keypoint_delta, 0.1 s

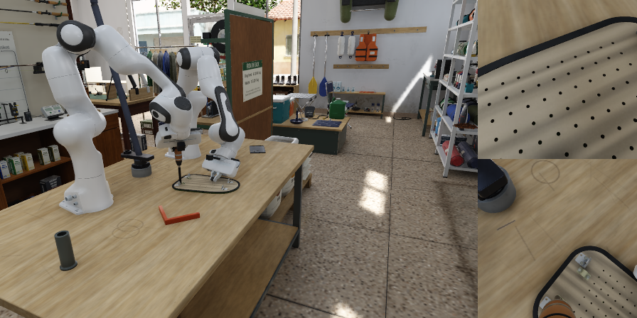R -287 421 1425, -23 82 53, 92 1 38, 33. L -132 580 1442, -45 70 -55, -76 2 65, 0. Camera 605, -1 32 95, 100 2 0

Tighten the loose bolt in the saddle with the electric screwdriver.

R499493501510502502492501495 L500507500494498505501498498
